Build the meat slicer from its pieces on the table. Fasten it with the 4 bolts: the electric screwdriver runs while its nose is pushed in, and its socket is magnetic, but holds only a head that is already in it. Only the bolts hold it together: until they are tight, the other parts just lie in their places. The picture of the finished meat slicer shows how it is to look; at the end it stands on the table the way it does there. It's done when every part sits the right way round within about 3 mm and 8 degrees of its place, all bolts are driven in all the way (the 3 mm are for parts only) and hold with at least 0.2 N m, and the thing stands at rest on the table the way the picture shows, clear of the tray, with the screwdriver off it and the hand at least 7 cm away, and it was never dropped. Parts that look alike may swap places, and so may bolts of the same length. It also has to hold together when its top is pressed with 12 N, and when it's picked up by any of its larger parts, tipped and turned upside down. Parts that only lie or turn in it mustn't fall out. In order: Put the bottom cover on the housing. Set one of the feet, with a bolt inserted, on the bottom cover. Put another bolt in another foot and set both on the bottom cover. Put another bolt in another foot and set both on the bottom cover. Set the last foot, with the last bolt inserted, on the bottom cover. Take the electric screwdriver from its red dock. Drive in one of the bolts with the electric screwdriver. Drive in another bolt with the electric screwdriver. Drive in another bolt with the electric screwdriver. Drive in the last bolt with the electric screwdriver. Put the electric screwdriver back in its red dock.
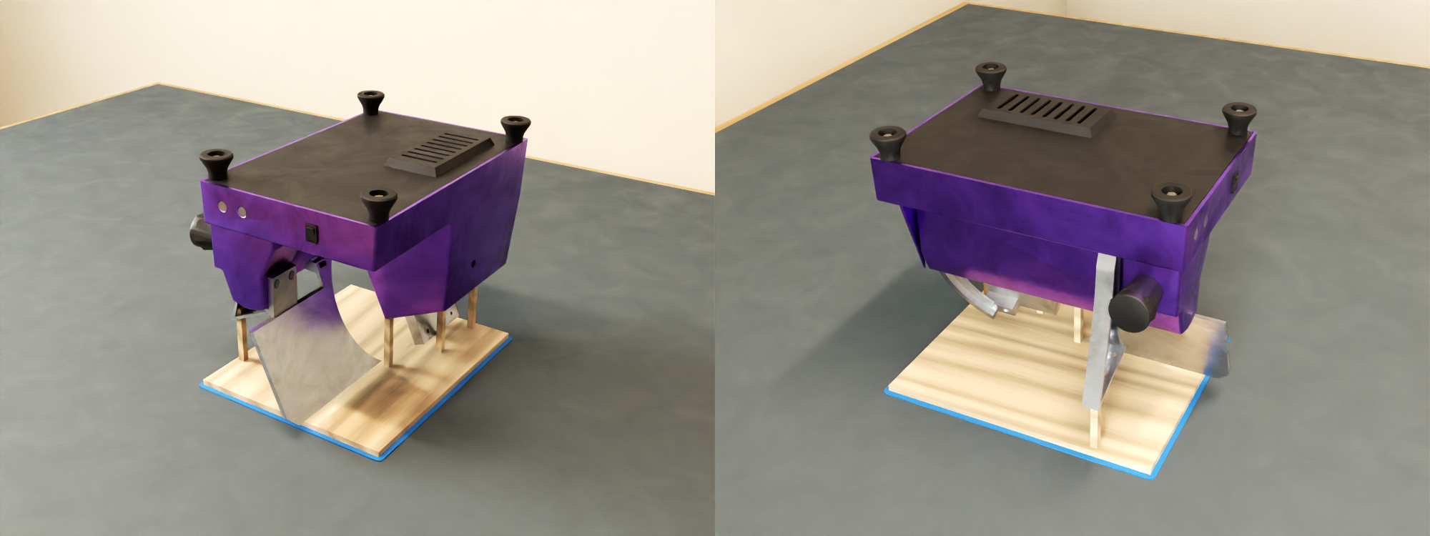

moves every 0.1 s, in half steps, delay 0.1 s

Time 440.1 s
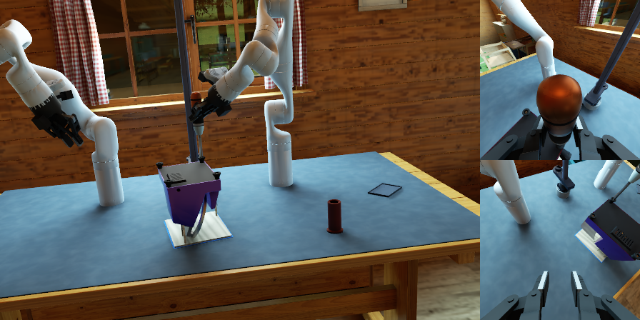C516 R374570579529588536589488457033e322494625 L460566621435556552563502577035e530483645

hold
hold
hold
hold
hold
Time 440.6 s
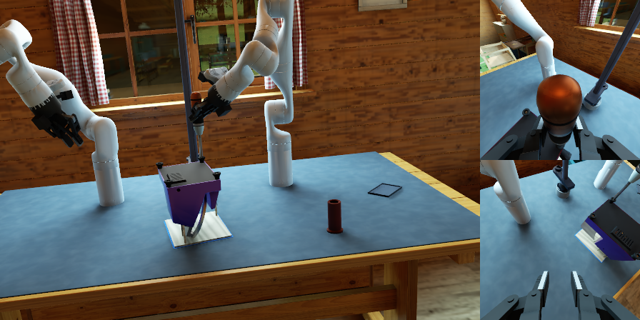C516 R374570579529588536589488457033e322494625 L460566621435556552563502577035e530483645

hold
hold
hold
hold
hold
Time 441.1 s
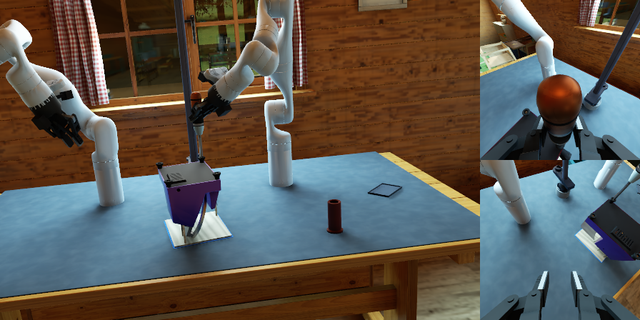C516 R374570579529588536589488457033e322494625 L460566621435556552563502577035e530483645

hold
hold
hold
L502510500
L500506500
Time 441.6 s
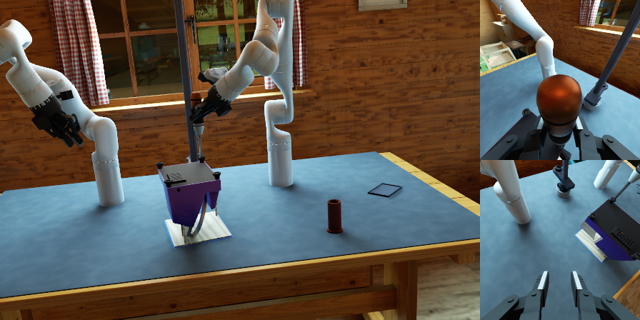C516 R374570579529588536589488457033e322494625 L460566621435556552563502577035e530483645

L500502500
L500494500
L502488500
L502482502
L500478502
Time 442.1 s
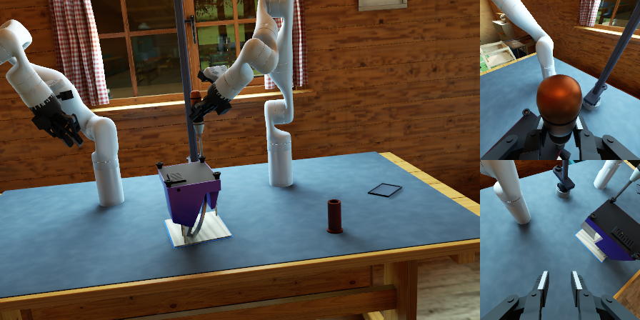C516 R374570579529588536589488457033e322494625 L460565621436556552563501578035e530482645

L500480500
L502486500
hold
hold
hold
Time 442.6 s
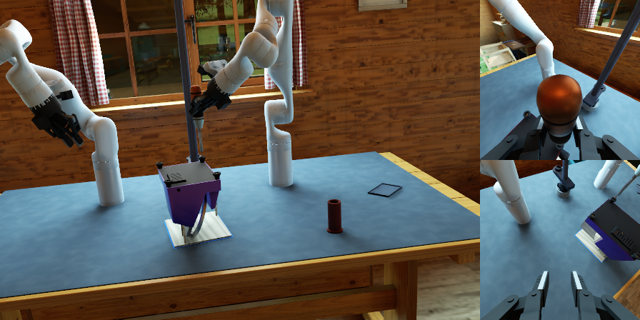C516 R374570579529588536589488457033e322494625 L460561621436556552563501577035e530482647

hold
hold
hold
hold
hold
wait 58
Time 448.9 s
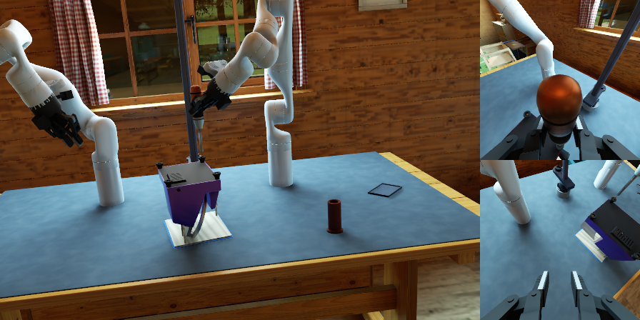C516 R374570579529588536589488457033e322494625 L460561621435556552563501577035e531482647

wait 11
L498498498
hold
L498502498
L500504498
L500506498
L500506498
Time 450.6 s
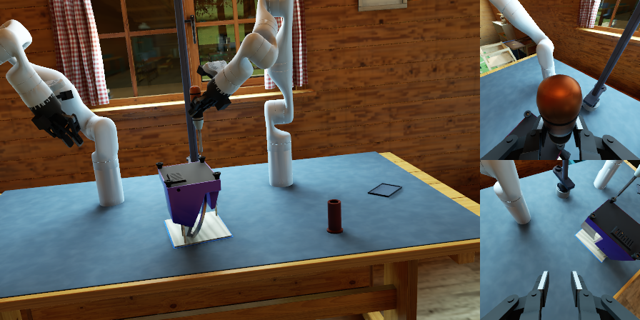C516 R374570579529588536589488457033e322494625 L460561620436556552563501577035e530482647

L500508500
L502512500
L500516500
L500516498
L500516498
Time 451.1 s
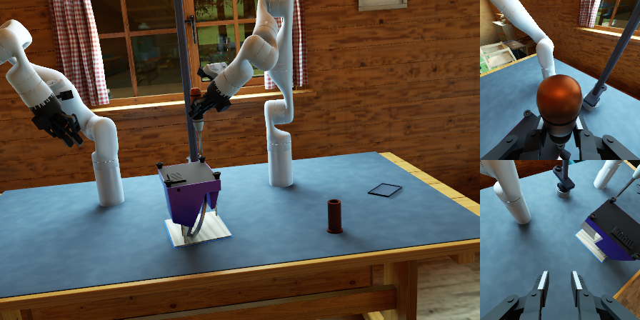C516 R374570579529588536589488457033e322494625 L460563620435556552563501577035e530482646

L498510502
hold
hold
hold
hold
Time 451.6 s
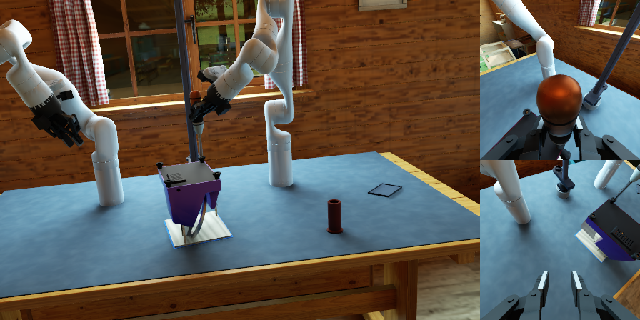C516 R374570579529588536589488457033e322494625 L460565620436556552563501577035e530483645

hold
hold
hold
hold
L500496500
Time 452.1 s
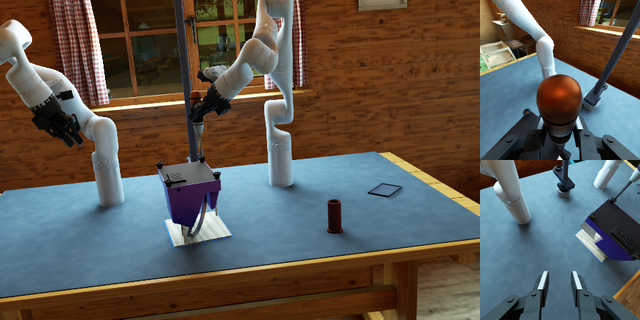C516 R374570579529588536589488457033e322494625 L460565620435556552563501577035e530483645

L500490500
L500484500
L502482500
L502484500
L502488498
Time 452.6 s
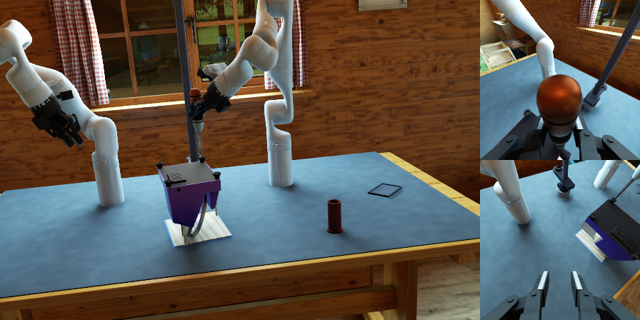C516 R374570579529588536589488457033e322494625 L460563620436556552563501577035e530482646

hold
hold
hold
hold
hold
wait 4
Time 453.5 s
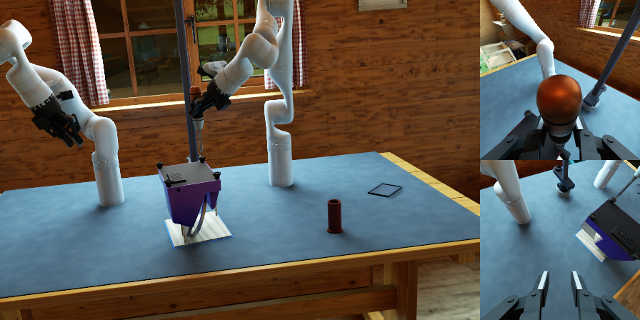C516 R374570579529588536589488457033e322494625 L460561620435556552563501577035e530482646

hold
hold
hold
hold
hold
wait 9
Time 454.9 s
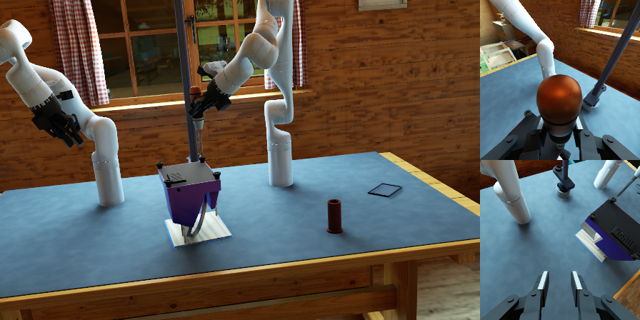C516 R374570579529588536589488457033e322494625 L460561620435556552563501577035e530482646

hold
hold
hold
hold
hold
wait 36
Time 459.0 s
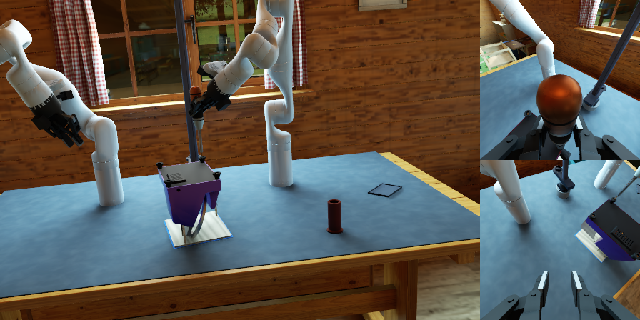C516 R374570579529588536589488457033e322494625 L460561620435556552563501577035e530482646

hold
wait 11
L500498500
L500496500
hold
L500496500
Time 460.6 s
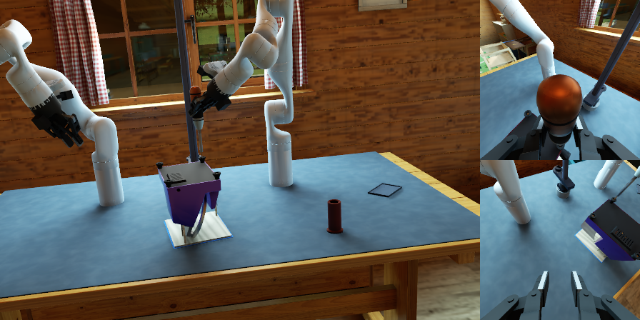C516 R374570579529588536589488457033e322494625 L460561620435556552563501577035e530482646

L498498500
L498500500
L498504502
L500508502
L500510502
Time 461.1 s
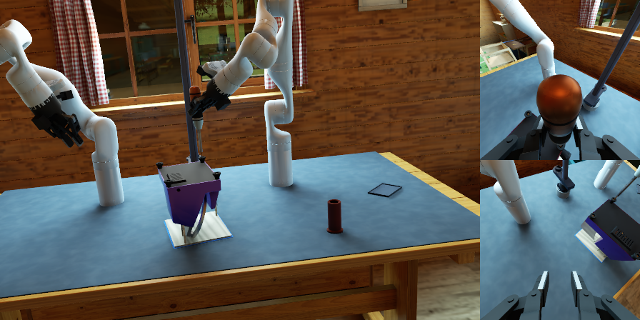C516 R374570579529588536589488457033e322494625 L460561620435556552563501577035e530482646

L502514500
L500516500
L500516500
L500516500
hold
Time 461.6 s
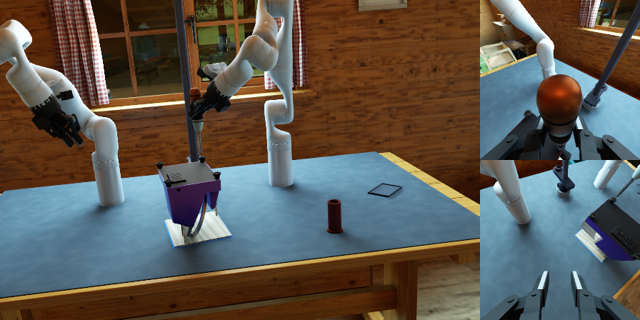C516 R374570579529588536589488457033e322494625 L459563621435557551563502578035e530482647

hold
L502514500
hold
hold
hold
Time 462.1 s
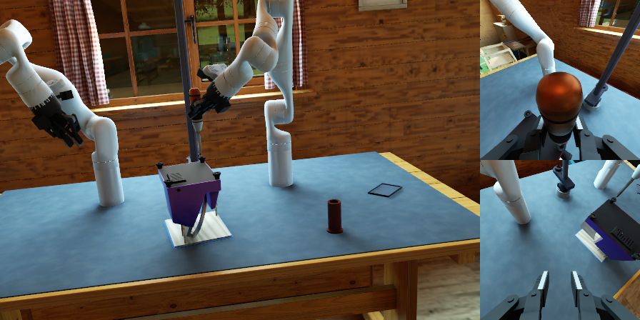C516 R374570579529588536589488457033e322494625 L459563620435556551563502578035e530482646

hold
hold
L502510500
L502506500
L502502500
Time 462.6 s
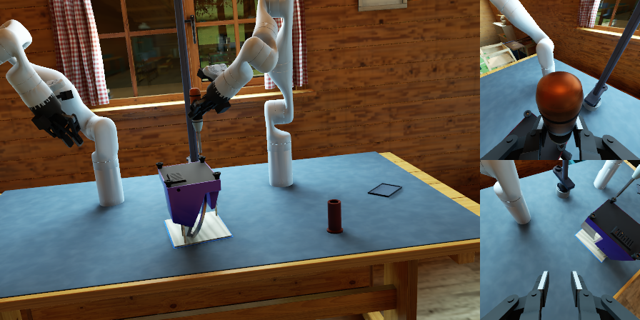C516 R374570579529588536589488457033e322494625 L459563620435556552563502577035e530482645

L504496499
L502490498
L502490500
L500488502
hold
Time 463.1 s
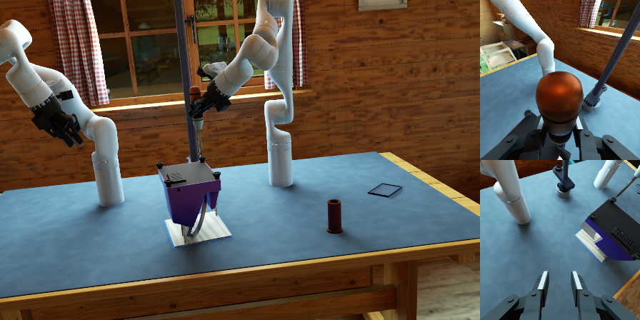C516 R374570579529588536589488457033e322494625 L460562620435556552563501578035e530482646

hold
L500498500
hold
hold
hold
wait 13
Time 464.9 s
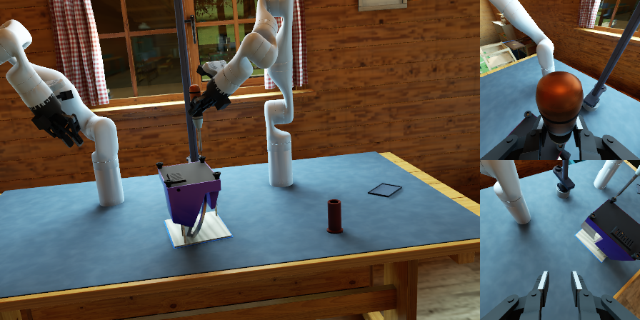C516 R374570579529588536589488457033e322494625 L460561620435556552563501577035e530482647

hold
hold
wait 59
L500500498
hold
L500502498
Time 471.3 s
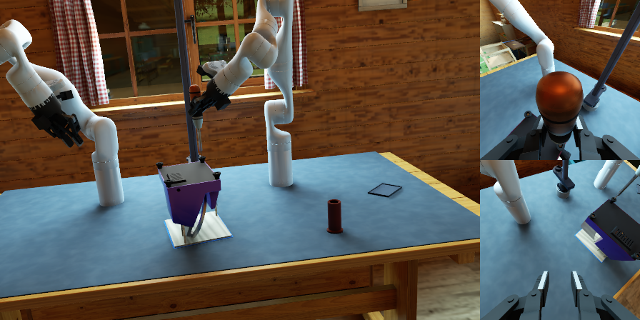C516 R374570579529588536589488457033e322494625 L460561620435556552563501577035e530482647

L500504500
L500506500
L500506500
L500508500
L502510500
